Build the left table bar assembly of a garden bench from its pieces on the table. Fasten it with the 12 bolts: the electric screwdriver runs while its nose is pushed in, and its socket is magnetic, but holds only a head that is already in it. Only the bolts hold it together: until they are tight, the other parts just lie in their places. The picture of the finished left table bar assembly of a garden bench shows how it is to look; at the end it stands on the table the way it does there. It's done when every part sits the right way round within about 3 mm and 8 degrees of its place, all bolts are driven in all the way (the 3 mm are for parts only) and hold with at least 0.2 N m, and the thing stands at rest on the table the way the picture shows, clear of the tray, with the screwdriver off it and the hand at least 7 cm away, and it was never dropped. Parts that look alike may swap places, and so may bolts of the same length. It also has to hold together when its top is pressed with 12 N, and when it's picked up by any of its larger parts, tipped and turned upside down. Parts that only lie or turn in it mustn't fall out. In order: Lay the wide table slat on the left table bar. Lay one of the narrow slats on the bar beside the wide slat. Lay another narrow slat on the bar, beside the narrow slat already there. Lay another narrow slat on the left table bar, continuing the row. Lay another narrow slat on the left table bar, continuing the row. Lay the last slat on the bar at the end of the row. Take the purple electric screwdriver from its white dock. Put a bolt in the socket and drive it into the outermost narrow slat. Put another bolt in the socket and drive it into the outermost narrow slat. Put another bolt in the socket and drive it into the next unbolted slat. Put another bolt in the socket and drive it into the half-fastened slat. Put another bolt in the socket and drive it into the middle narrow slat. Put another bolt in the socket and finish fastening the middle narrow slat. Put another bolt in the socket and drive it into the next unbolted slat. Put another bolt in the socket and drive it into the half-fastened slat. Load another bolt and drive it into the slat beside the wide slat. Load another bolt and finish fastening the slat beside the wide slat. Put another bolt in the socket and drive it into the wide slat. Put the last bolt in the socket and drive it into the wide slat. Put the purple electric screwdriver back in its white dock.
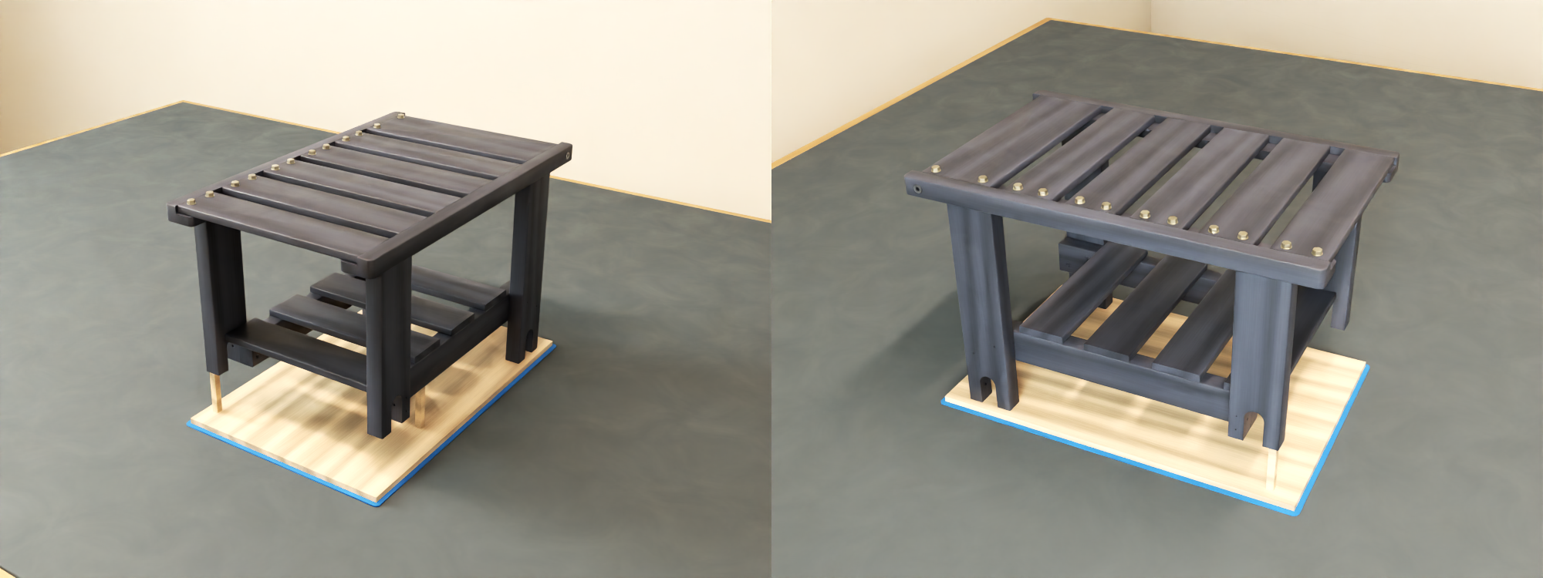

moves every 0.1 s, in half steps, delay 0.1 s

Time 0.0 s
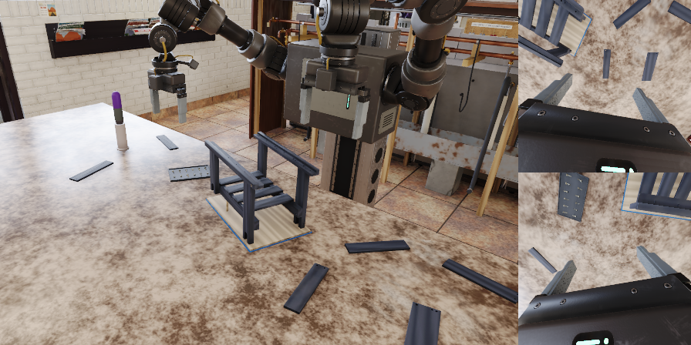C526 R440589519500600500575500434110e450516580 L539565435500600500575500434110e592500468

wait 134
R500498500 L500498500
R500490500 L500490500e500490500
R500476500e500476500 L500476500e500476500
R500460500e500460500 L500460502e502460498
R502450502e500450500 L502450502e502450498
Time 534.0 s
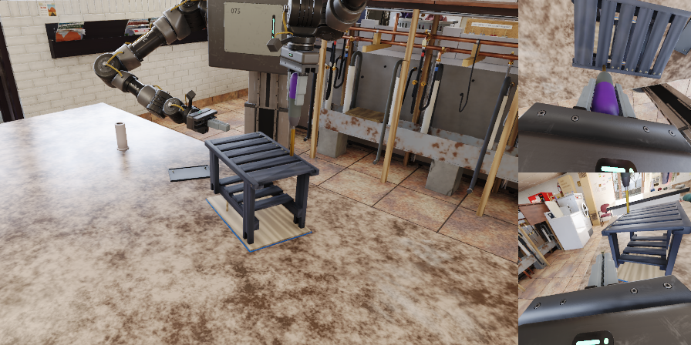C526 R480608554586509449449500414002e369577615 L527568493497600498459500591033e583482521

hold
L500510500
L500512500
hold
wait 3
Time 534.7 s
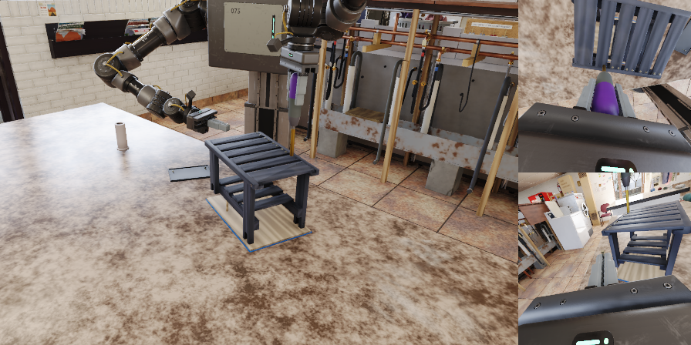C526 R480608554586509449449500414002e369577615 L527568493497600498459501591033e583482521

hold
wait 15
L500506500
L500498500
L500488500
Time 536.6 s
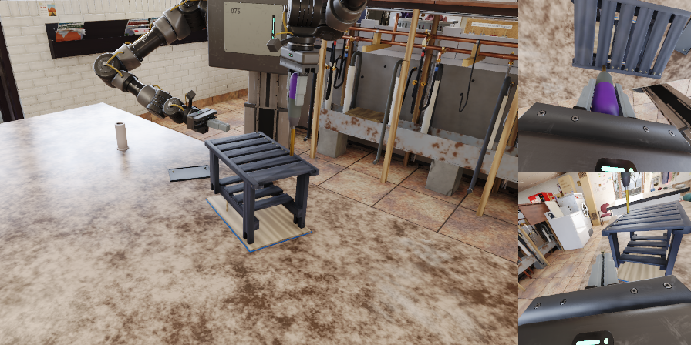C526 R480608554586509449449500414002e369577615 L527567493497600498459500591033e583481521

R500500498 L498478500
L496470504
L492464512
L476468534
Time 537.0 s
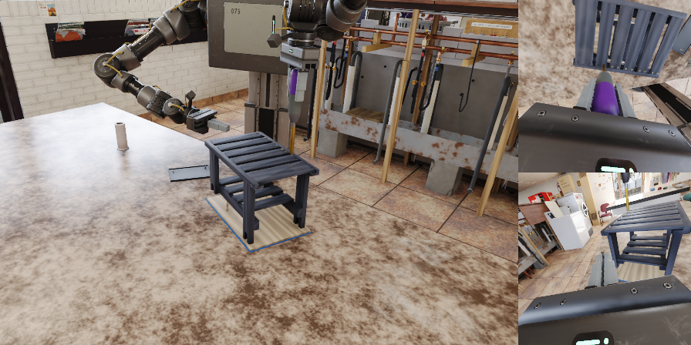C526 R480608553586509449449500414002e369577615 L526563493496600499459500591033e583479522

L455474556
L439480573
L431488583e456478508
L427492587
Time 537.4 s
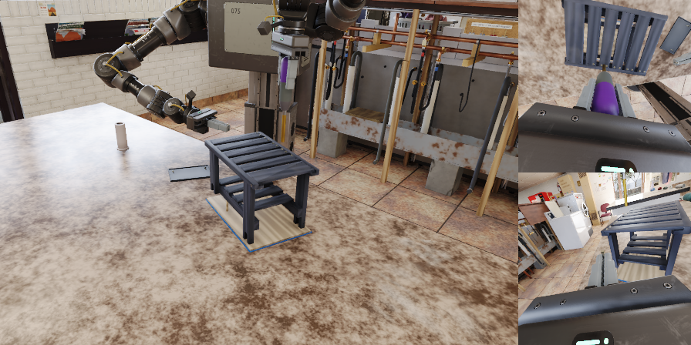C526 R480608553586509449449500414002e369577615 L517559504496600498459500591033e577475524

L427494587
L429496587
L433500585
L433500587
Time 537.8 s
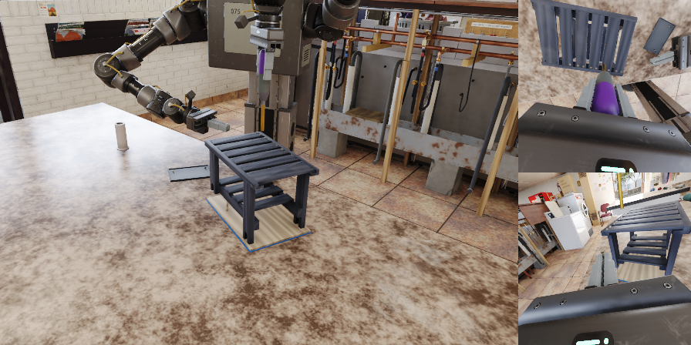C526 R480608554586509449449500414002e369577615 L504558522496600498459500591033e565472525

L431500587e424484515
L429500589
L427502591
L433508585
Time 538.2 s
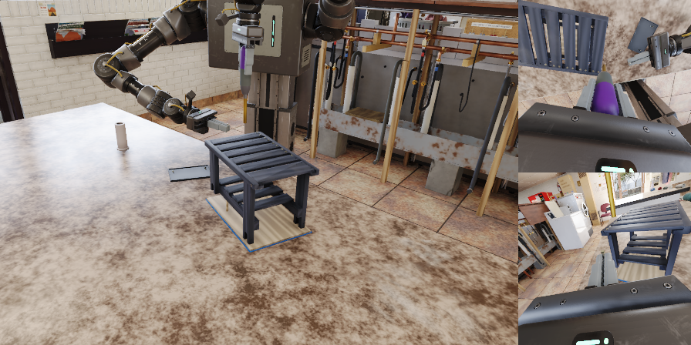C526 R480608554586509449449500414002e369577615 L490559539496600498459500591033e549470528

L439514579
L457520558
L476526532
L492522512
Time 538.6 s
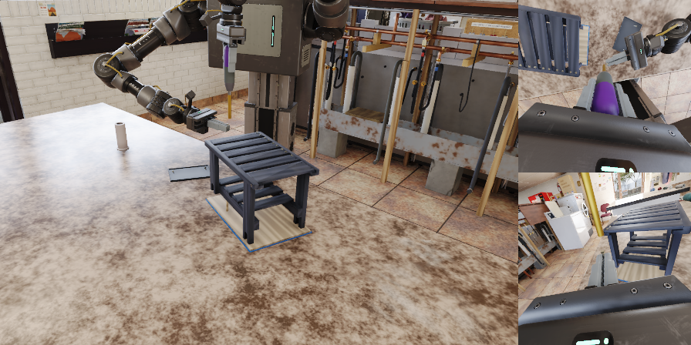C526 R480608554586509449449500414002e369577615 L480562554497600498459500591033e536471531

L500512502
L502506500
hold
L500502502
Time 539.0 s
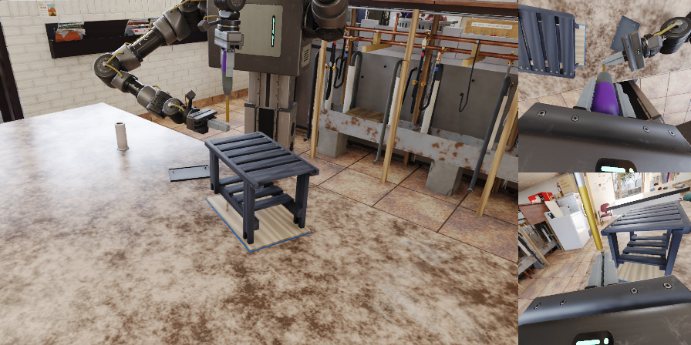C526 R480608553586509449449500414002e369577615 L479565554496600499459500591033e535473530

hold
L500502500
L500502500
hold
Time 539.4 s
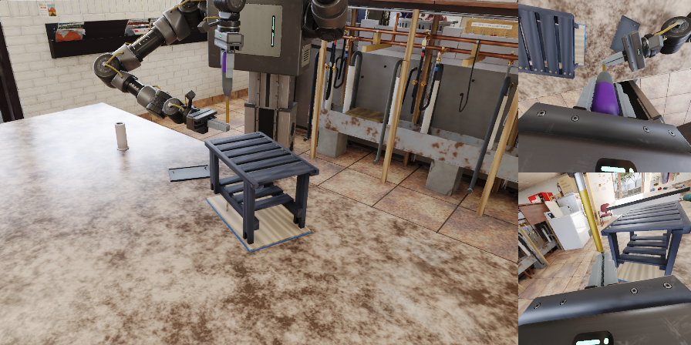C526 R480608554586509449449500414002e369577615 L479566554496600499459500591033e534473530

L500502502
L500504502
L500506500e496498502
L500508500
